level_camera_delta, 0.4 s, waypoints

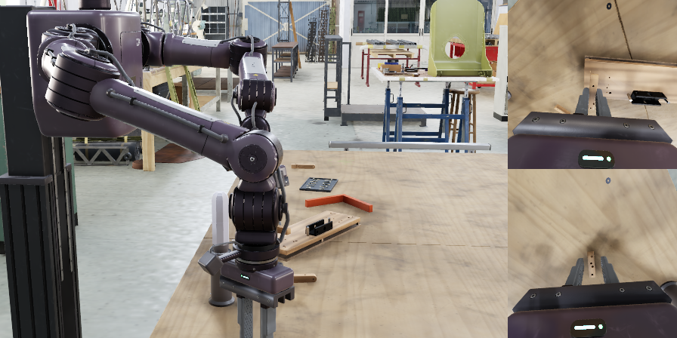R 3 472 907, 0 100 0, -73 0 68, 32. L 40 434 1362, 19 97 -15, 64 -1 77, 12. Base. Camera 1265, 0 22 97, 100 0 0

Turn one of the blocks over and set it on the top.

R501498501 L500521492500500500488 B500501500
